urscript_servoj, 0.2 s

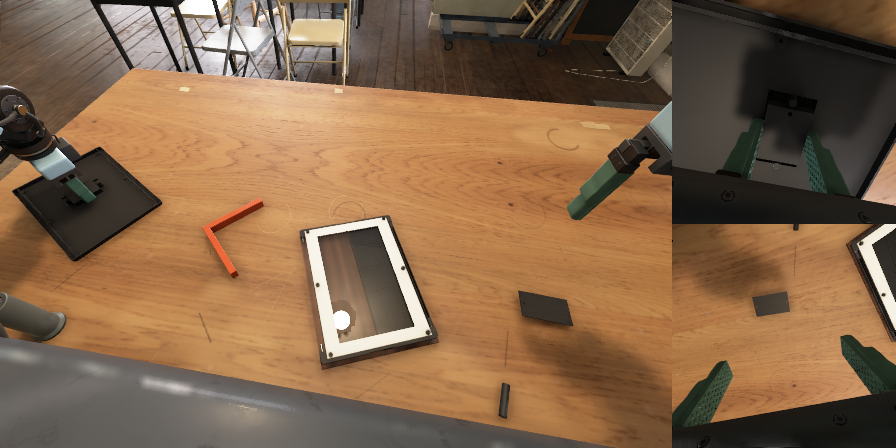R joints 134 60 -85 115 -77 102 -123, 447 -291 243, -1 0 -100, 0 100 0, 110. L joints 106 66 -86 59 -96 75 -36, 538 631 30, 6 10 -99, 49 86 11, 41. Torso joints 362. Base. Head 9 54. Camera 202 11 493, 58 9 -81, 16 -99 0
servoj([2.3340, 1.0396, -1.4862, 2.0006, -1.3394, 1.7789, -2.1509]) # right
rq_move(0) # right
servoj([1.8473, 1.1497, -1.4987, 1.0275, -1.6682, 1.3158, -0.6257]) # left
rq_move(159) # left
set_torso([0.362])
set_base([0.000, 0.000, 0.0000])
set_head([0.1560, 0.9442])

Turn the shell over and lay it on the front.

servoj([2.3349, 1.0407, -1.4864, 2.0048, -1.3431, 1.7786, -2.1486]) # right
servoj([1.8579, 1.1557, -1.4954, 1.0374, -1.6714, 1.3294, -0.6223]) # left
rq_move(182) # left
set_base([0.000, 0.000, -0.0001])
